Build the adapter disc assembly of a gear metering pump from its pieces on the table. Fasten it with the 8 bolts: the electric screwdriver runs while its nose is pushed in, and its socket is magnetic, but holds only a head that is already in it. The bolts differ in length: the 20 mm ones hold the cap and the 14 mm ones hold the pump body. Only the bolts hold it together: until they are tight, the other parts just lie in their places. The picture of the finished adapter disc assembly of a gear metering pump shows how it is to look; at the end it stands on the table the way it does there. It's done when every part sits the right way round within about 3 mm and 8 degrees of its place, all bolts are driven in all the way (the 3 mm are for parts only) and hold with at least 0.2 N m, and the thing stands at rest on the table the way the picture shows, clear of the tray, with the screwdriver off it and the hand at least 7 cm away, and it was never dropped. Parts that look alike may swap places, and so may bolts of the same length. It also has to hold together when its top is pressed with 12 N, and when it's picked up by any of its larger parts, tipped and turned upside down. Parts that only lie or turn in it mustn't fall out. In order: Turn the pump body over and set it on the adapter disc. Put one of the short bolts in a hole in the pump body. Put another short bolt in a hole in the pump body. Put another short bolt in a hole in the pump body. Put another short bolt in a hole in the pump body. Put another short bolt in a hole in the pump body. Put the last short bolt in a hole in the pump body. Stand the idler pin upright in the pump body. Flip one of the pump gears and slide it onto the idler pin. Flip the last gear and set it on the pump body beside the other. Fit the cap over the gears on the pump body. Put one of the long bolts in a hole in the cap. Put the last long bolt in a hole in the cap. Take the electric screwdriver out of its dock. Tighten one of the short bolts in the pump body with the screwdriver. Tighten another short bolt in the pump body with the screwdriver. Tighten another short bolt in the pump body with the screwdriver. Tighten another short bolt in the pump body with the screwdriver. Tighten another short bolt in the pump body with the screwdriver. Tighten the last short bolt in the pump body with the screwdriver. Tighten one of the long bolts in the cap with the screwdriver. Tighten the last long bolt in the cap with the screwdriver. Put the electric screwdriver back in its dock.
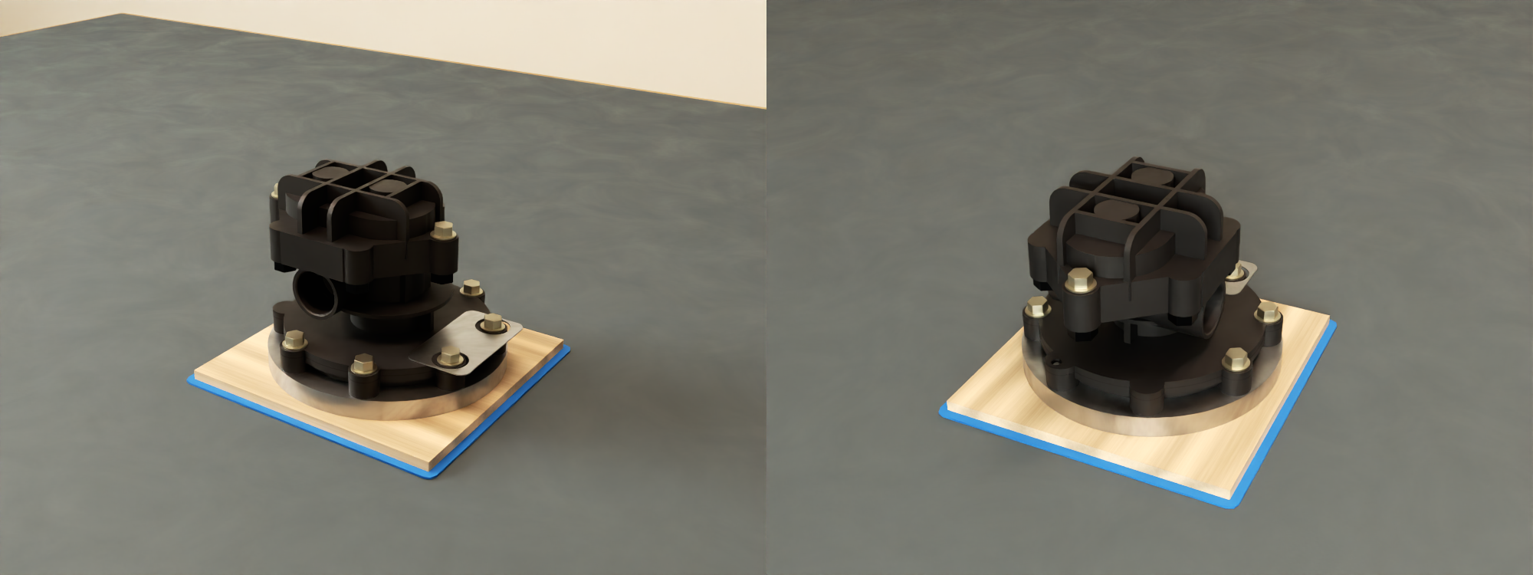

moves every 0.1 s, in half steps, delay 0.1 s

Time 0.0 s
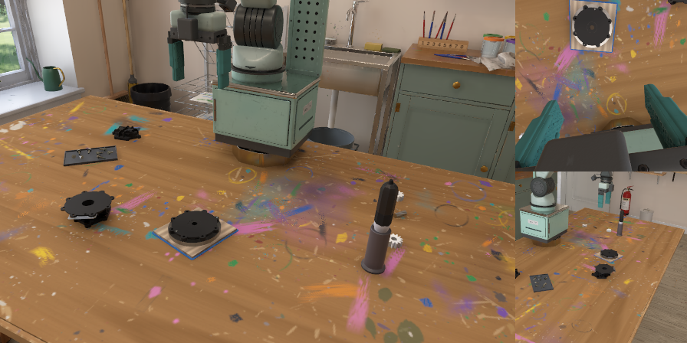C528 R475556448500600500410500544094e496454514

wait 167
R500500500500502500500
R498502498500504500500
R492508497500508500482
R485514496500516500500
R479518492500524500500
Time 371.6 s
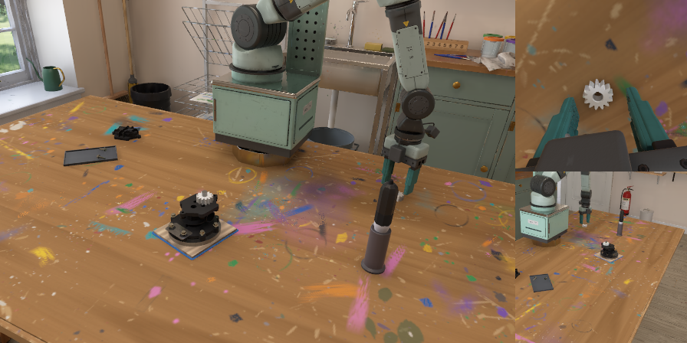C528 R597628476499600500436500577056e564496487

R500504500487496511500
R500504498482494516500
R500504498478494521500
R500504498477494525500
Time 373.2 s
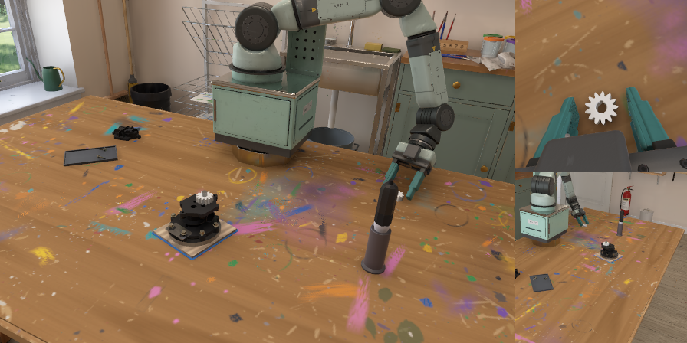C528 R597632474453571448426500567056e592518524

R500502500
R500500500500500500460
R500500500500500500460
R500500500500500500460
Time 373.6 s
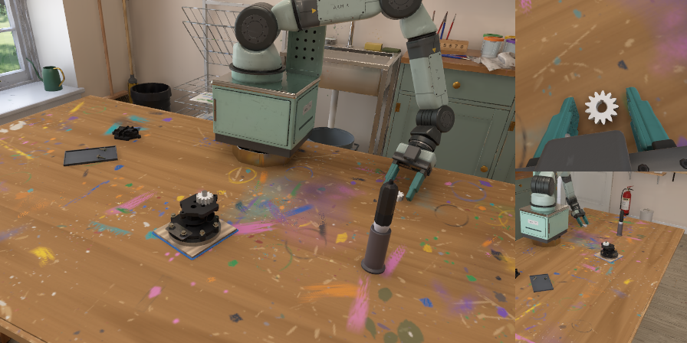C528 R597633474452571448426500567056e592519524

R500500500500500500460
R500500500500500500490
R500500500500500500490
R500500500500500500490
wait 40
R500498500
R500494500
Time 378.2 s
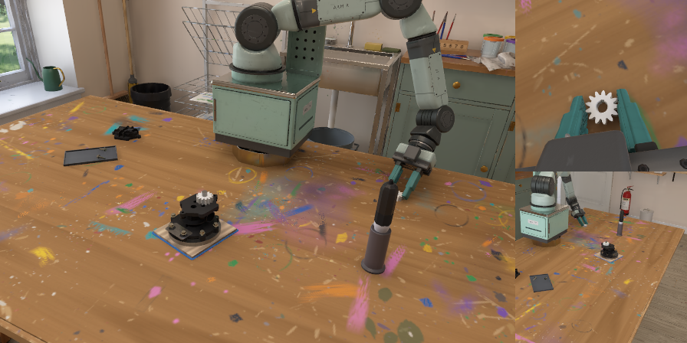C528 R597633474452571448426500567036e592519524

R500486498
R499478494502500496500
R500472486505500491500
R502468478511500487500
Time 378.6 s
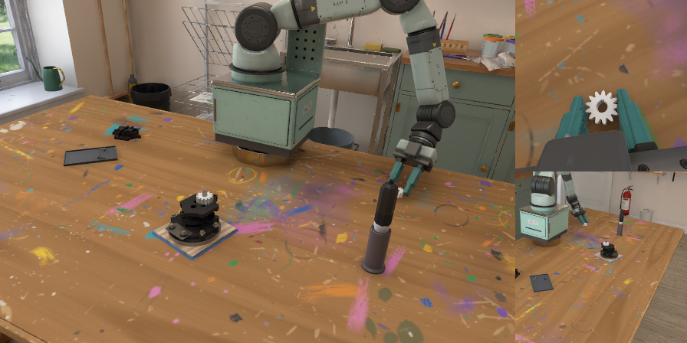C528 R597630474453572448426501567036e591516523

R502470468514502482500
R503472455517504476500
R501478452521504472500
R497482454523502469500
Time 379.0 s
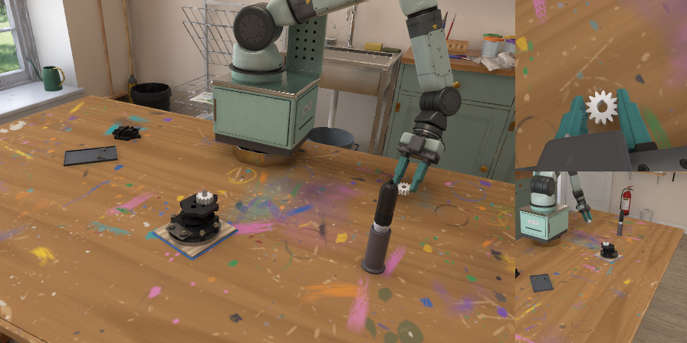C528 R597623465465584458428504569036e585505515

R489486459523502469500
R483490470523504471500
R473496477523504471500
R464500480523504471500
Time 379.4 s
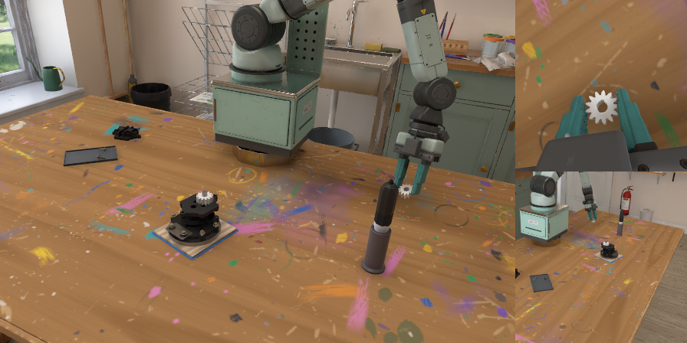C528 R594620457485595474431508572036e572495499

R460500482525504471500
R460500484525504471500
R458500486525504473500
R458500488525504473500
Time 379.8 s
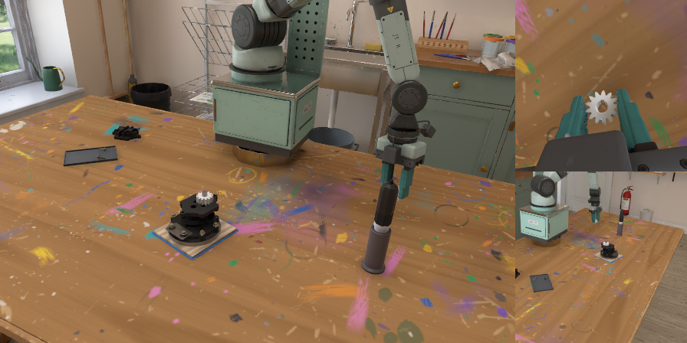C528 R586620453505600492435509575036e552490481

R458500488525504471500
R455498491525504471500e343540425
R453498497525504473500
R450502505525502473500
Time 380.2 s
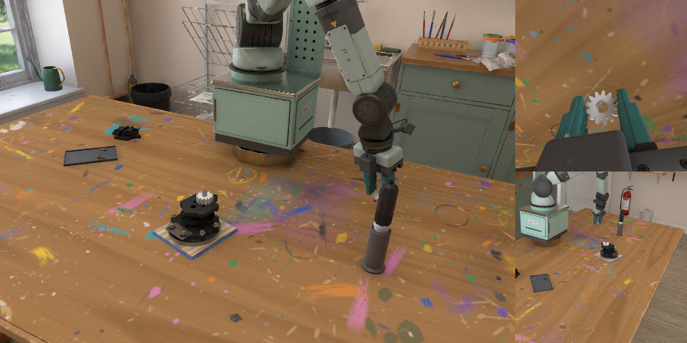C528 R576620451526596510439508579036e522495463

R445506514527502473500
R440510525527504473500
R437516533527504473500
R438520537525504475500
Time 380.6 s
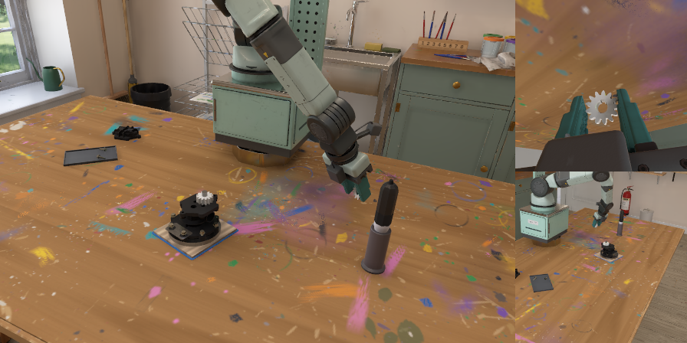C528 R564621455545585527442504582036e489509456

R445522532522502479500
R455528527516502484500e416578519
R468532520513500489500
R483530512507500493500
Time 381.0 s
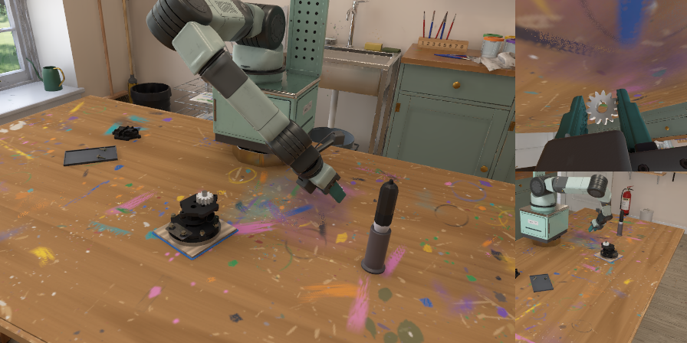C528 R553627461557573538444501583036e465527460

R491528507
R496522502
R500514500
R500508500
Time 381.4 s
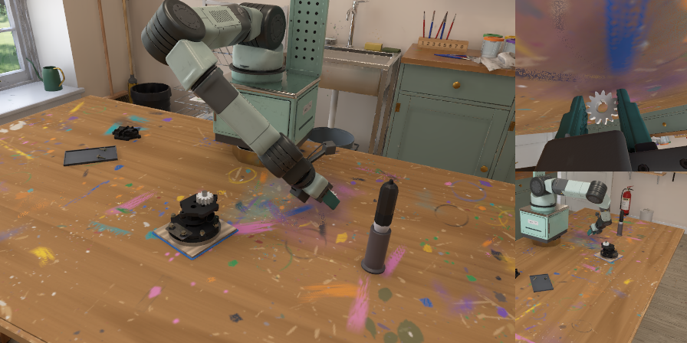C528 R551632463559571540444500583036e461534460

hold
hold
R500502500500500500514
hold
